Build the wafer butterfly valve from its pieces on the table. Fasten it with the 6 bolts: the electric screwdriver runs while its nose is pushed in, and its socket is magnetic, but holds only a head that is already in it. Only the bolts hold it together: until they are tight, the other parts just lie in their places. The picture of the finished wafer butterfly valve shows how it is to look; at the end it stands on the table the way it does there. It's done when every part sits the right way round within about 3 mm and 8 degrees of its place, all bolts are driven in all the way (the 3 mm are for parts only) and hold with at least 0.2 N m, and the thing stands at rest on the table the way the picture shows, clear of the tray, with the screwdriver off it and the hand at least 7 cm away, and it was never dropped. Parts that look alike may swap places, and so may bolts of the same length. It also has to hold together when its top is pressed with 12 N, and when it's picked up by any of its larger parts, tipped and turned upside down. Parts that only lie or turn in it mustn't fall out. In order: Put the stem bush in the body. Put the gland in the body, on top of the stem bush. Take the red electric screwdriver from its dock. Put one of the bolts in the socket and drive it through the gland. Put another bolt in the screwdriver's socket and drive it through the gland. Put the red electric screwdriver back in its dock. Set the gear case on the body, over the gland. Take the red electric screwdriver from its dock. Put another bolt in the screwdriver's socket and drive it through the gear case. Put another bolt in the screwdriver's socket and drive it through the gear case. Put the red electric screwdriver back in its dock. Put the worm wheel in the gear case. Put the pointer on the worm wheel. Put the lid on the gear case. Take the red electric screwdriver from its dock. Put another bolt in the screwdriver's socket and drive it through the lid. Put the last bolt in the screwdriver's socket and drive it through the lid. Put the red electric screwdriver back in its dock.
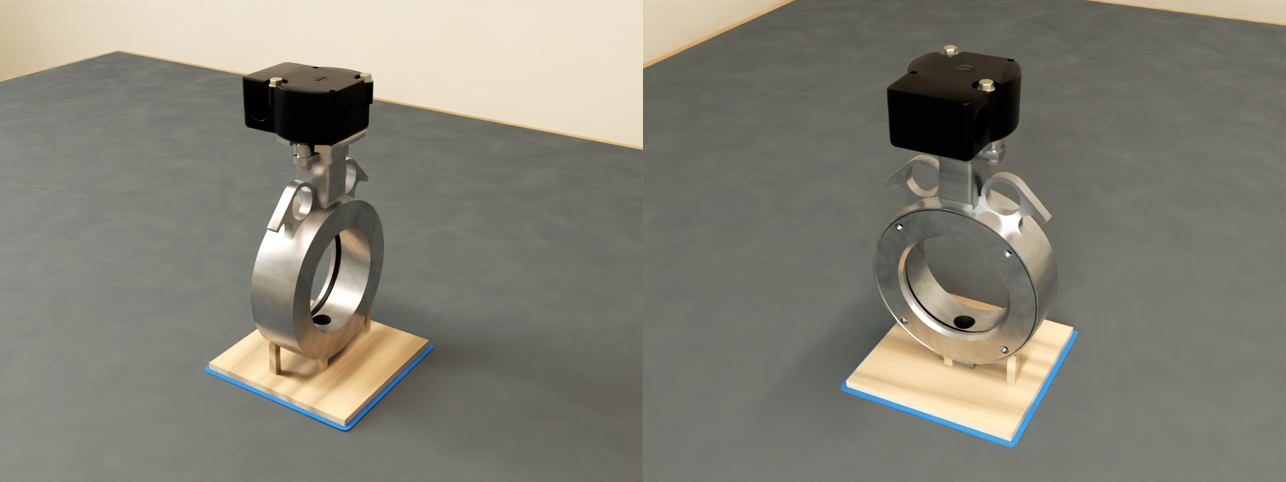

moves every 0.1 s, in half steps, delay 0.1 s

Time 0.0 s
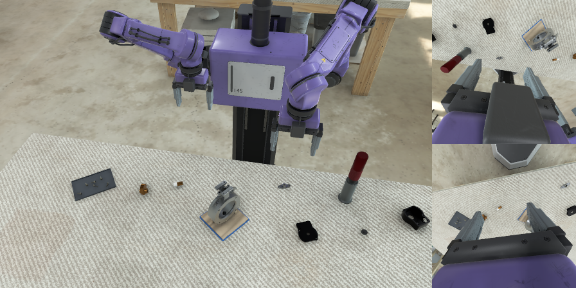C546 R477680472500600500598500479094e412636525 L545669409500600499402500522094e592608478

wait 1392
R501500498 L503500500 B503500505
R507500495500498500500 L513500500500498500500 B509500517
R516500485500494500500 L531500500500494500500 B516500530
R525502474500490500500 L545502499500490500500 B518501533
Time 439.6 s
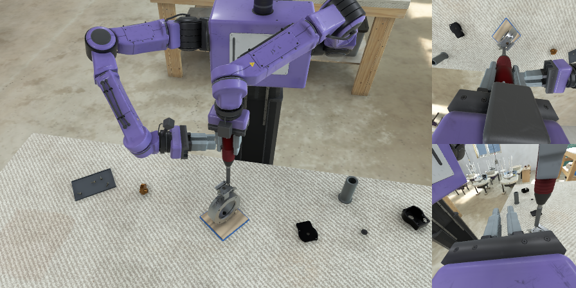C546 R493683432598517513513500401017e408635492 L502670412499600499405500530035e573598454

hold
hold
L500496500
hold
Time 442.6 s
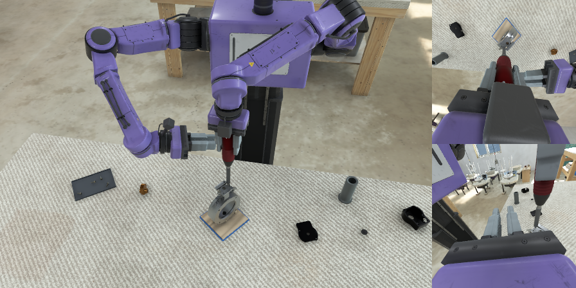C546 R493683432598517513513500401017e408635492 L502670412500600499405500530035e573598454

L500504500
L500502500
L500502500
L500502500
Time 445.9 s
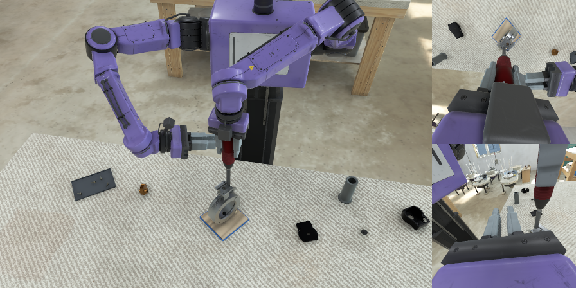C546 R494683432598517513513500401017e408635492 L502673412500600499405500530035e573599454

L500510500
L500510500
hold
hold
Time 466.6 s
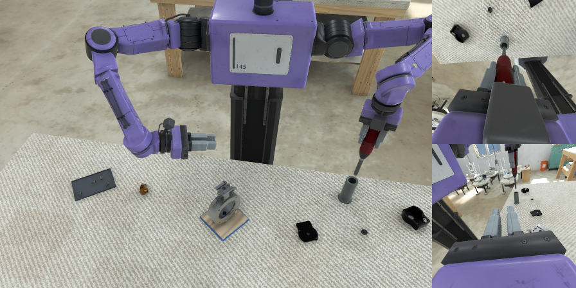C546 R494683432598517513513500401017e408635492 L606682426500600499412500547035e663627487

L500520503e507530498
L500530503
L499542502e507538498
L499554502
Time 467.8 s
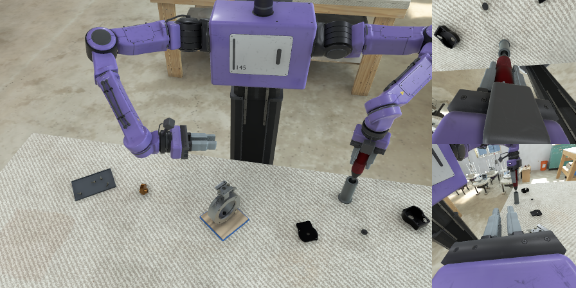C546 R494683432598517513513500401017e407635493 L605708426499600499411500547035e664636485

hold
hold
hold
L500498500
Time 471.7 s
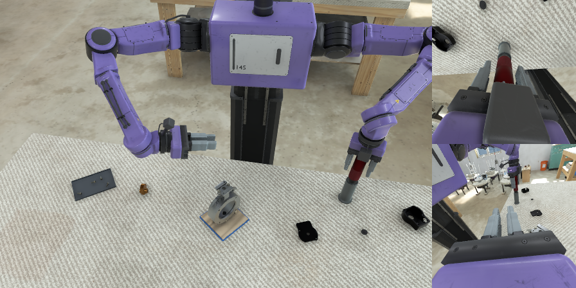C546 R493683432598517513513500401017e407635493 L606714426499600498411500547056e663636484

L498418499e505508515
L499398502
L499394502e504510511
L502408501
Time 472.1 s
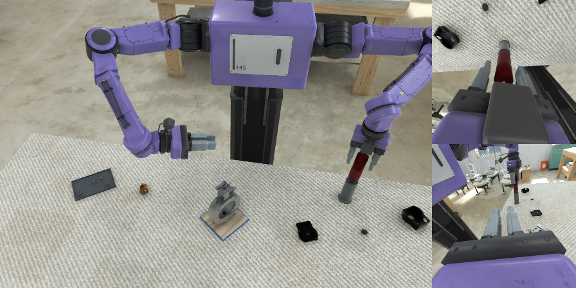C546 R494683432598517513513500401017e407635493 L606704426499600498411500547056e664638486

L503430500
L503456500
hold
hold
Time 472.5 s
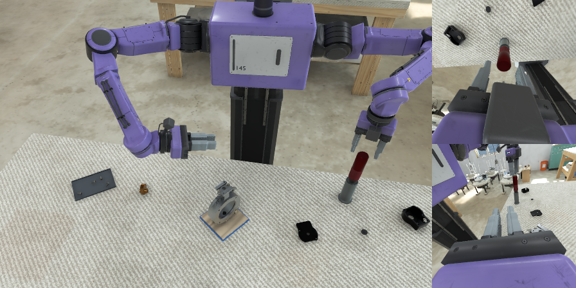C546 R493683432598517513513500401017e407636493 L606692426499600498412500547056e664638487

hold
hold
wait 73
R493504502503500503500 L505500497500502500500
R485508503505502507500 L514500493500504500500
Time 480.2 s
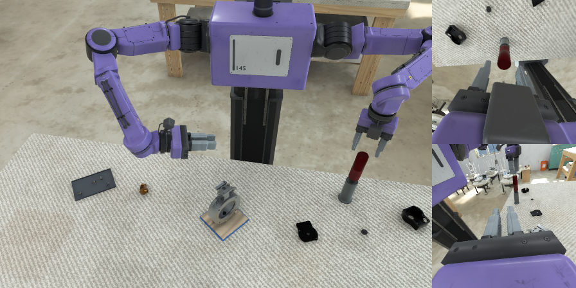C546 R493683432598517513513500401017e407636493 L606691426499600498412500547056e664638487

R464518509511504515500 L533500483500510500500
R443530514516506524500 L555500473500516500500
R419546520525508535500 L579500463501522498500
R397560525530510544500 L600502454501526498529
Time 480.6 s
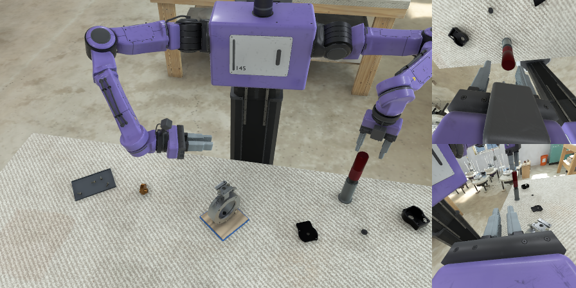C546 R490685433597522512511505401017e406635495 L609691424499600498413500550056e665640488

R380568526535512551500 L608512450501530498500
R369572530537516552500 L609524449501532498500e502516510
R366570530537518555500e487486549 L601544452501534498500
R365570532535522554492 L592566457501534498500
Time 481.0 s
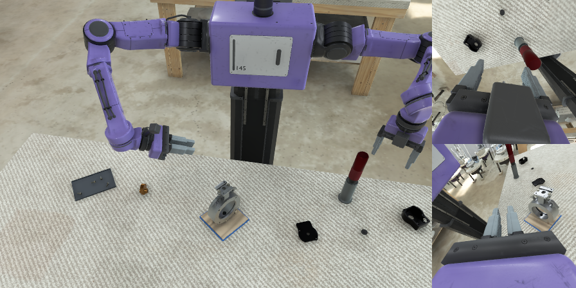C546 R474694437590541512502523403017e404632502 L624692418499600499421500562085e666645490

R366570530534524555500 L582586462501534498500
R365568532531526556500 L574602466498534499500
R366566530531526556500 L570612468498534499500e496486483
R368566532528528556500 L569618469498536499500e492480472
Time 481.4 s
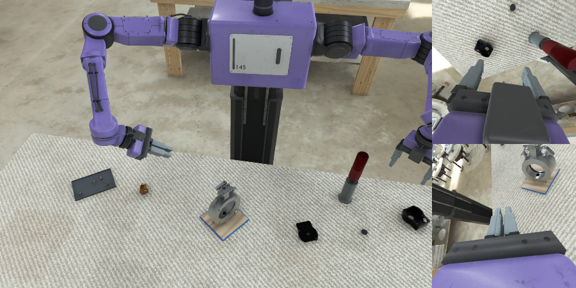C546 R454704441577562511483537409009e403631509 L637703412499600500433499574085e665644490

R368566532527530555500 L569622469498536499500
R368568532523534554500 L569622469498536499500e481470445
R365568532520536554500 L566616469498534499500
R365568532517538554500e501480514 L559608471498530499500
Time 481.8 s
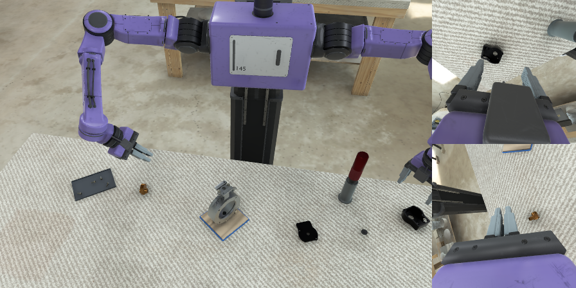C546 R435714445559580511459541419009e402631514 L647720407499600501447498585085e664640484

R365566532515538553500 L548588475498526499500
R369564530513540553500 L534566479498518499500
R372560530511540552500e514458478 L522542487498512499500
R375556530508538549500
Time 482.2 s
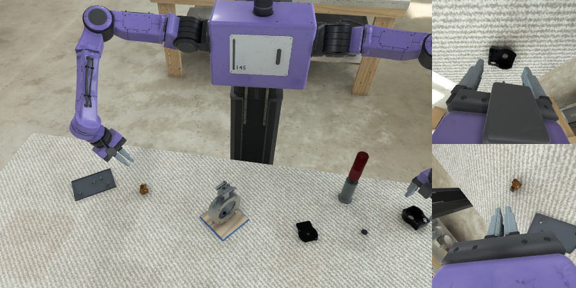C546 R416724450539592508434534433009e402628516 L655735404499600501460498592085e660638475

R377552529505536546500e519454456 L504510498497504500500
R382548528502534544500
R393548524502532541500
R405548519500528537500
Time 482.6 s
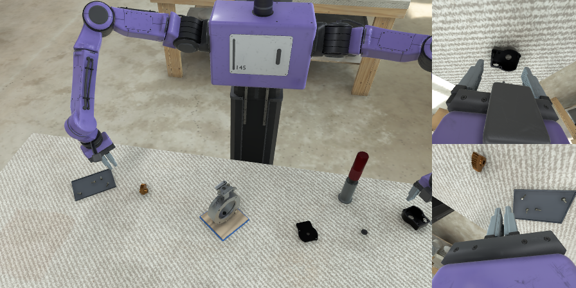C546 R396733455515599506415517450009e405621509 L656737403499600500463499593085e659638473

R425548514501524530500
R446548511499516523500e502516470
R465544507500512516500
R480536504
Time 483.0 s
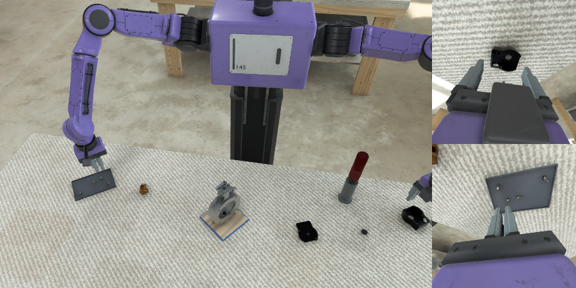C546 R386740457502600506408505460009e406622505 L656738403499600500463500593085e659638473

R490526502
R497514500
hold
hold
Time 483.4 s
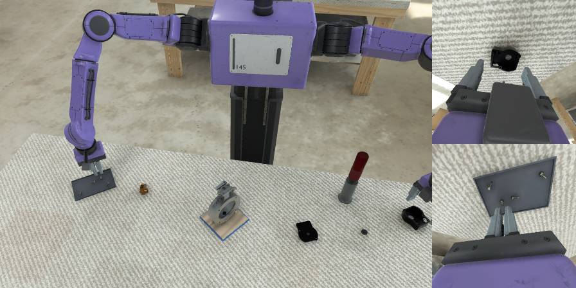C546 R383745457499600506407501463009e406624503 L656738403499600500463500593085e659638473

hold
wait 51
L498504499
L497510500
L497520500
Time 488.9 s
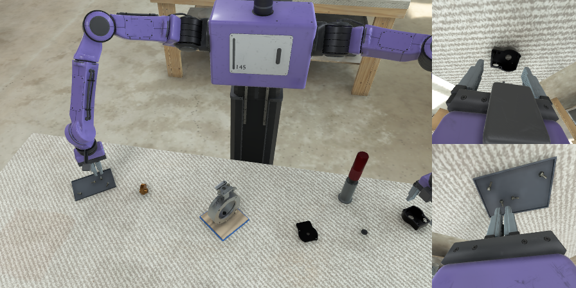C546 R383745457499600506407501463009e406625503 L656738403499600500463500593085e659638473

L496528502
L496534502
L497538500
L499538502e490514484
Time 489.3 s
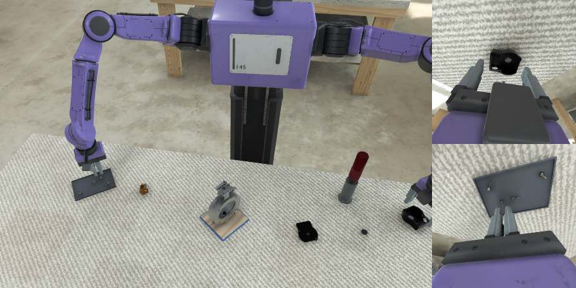C546 R383745457499600506407501463009e406625503 L656742403499600500463500593085e658638471

L499536502
L499532502
L499524502
L500520500
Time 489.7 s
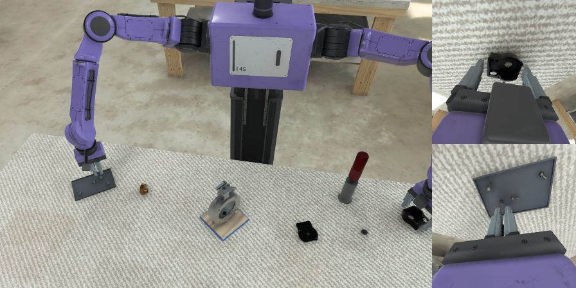C546 R383745457498600506407501463009e406625503 L656747403499600500463500593085e656640469

L500514500
hold
hold
hold
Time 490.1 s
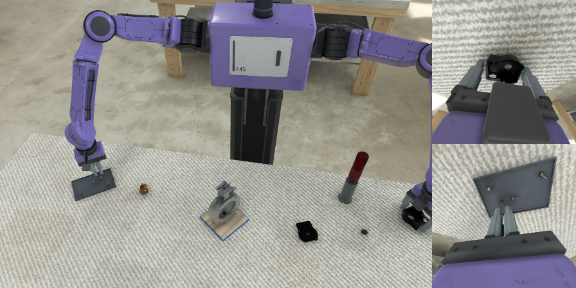C546 R383745457499600506407501463009e406625503 L656749403499600500463500593085e656641467

L500500500500500500460
L500500500500500500460
L500500500500500500490
L500500500500500500490
